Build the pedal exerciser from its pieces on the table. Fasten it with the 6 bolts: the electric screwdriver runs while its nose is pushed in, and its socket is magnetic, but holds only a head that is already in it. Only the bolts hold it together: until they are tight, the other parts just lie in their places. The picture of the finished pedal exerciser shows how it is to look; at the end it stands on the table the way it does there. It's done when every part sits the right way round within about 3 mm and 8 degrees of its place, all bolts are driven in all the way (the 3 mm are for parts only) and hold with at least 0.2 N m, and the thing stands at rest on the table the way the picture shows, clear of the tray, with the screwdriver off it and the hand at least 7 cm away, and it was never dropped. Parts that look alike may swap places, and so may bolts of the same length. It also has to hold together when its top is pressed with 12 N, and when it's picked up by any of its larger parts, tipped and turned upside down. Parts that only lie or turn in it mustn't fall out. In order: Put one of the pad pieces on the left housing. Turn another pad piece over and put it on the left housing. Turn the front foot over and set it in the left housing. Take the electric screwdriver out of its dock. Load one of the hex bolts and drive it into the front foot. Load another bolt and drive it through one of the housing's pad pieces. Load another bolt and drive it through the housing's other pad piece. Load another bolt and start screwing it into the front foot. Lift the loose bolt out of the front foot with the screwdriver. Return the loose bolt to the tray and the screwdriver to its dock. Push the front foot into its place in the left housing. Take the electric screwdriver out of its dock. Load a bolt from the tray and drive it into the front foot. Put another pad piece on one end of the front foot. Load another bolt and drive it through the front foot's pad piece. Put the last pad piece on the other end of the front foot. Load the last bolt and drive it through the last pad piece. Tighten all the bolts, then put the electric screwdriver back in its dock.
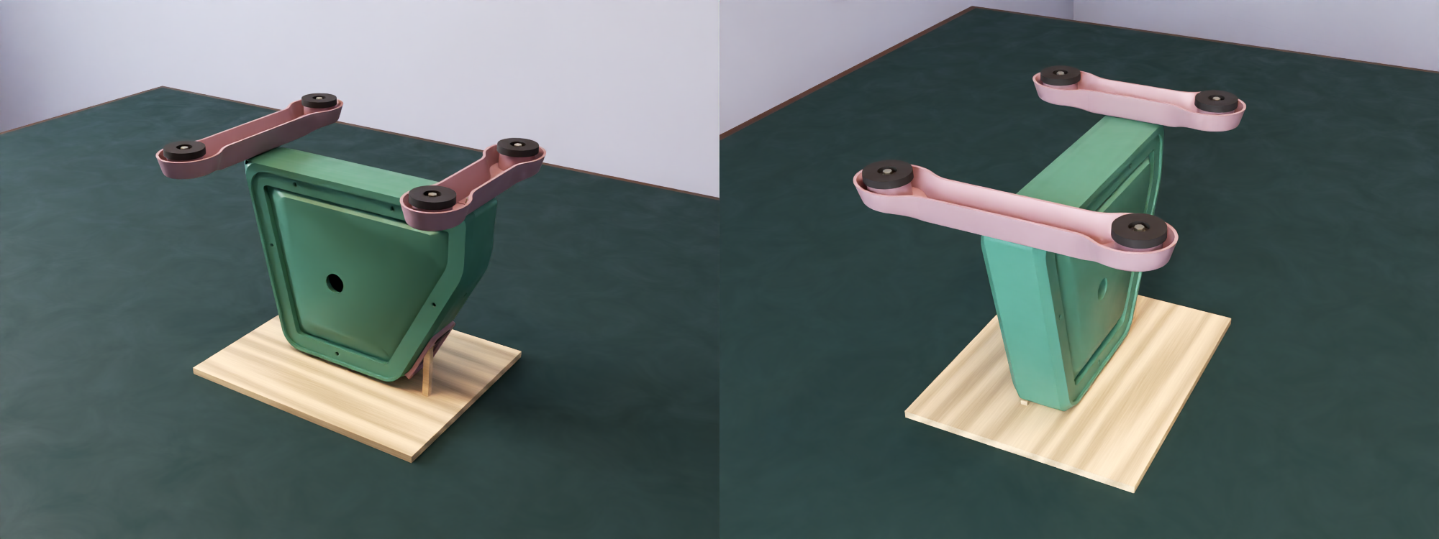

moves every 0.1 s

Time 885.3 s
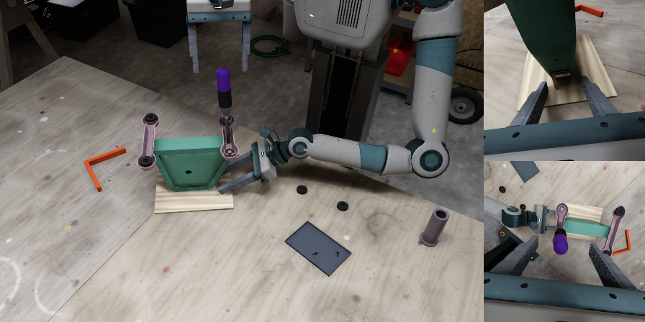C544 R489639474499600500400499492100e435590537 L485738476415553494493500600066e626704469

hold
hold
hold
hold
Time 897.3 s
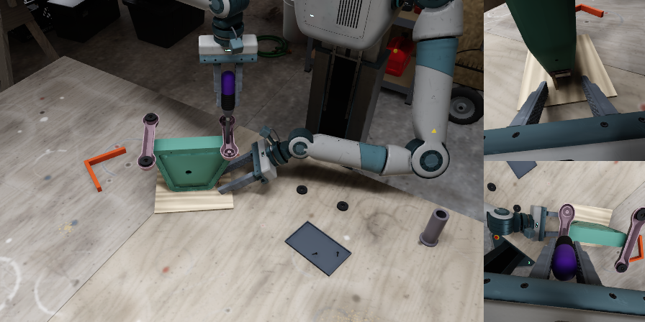C544 R493664474498600499400498491033e434602534 L485738476415553494493500600066e626705470

hold
hold
hold
hold
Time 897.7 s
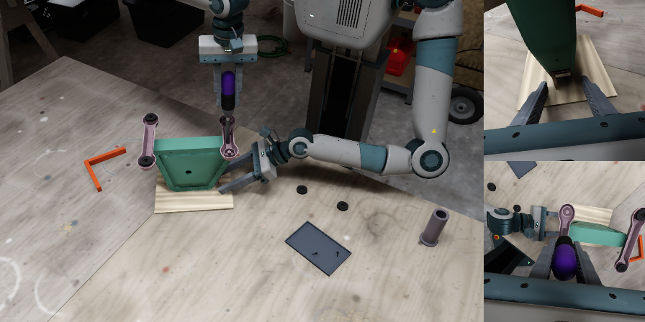C544 R493664474498600499400498491033e434602534 L485738476415553494493500600066e626705470

hold
hold
hold
hold
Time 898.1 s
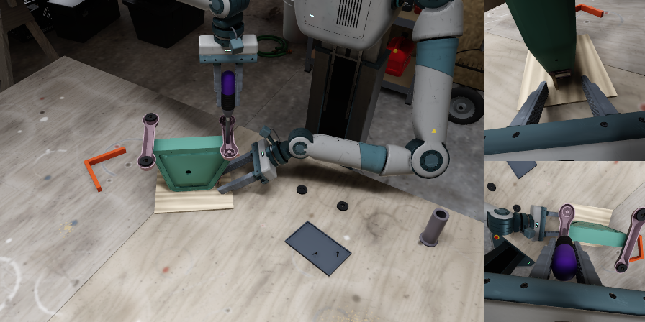C544 R493664474498600499400498491033e434602534 L485738476415553494493500600066e626705470

hold
R499498501
hold
R499501501
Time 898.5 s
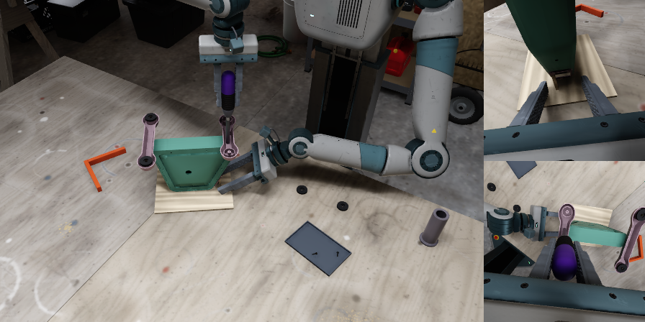C544 R493664475498600499400498491033e434602535 L485738476415553494493500600066e626705470

R499504501
R499506501
R499508501
R499508501
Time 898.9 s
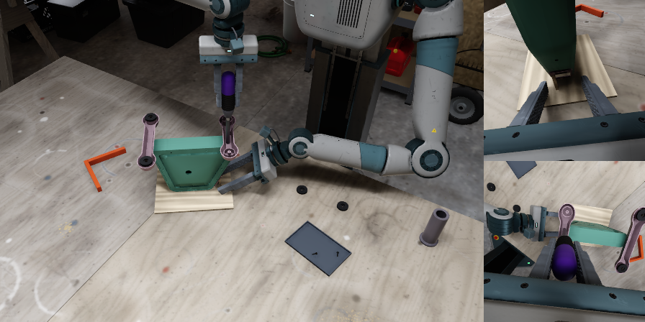C544 R493665475498600499400498491033e434603534 L485738476415553494493500600066e626705470

hold
hold
hold
hold
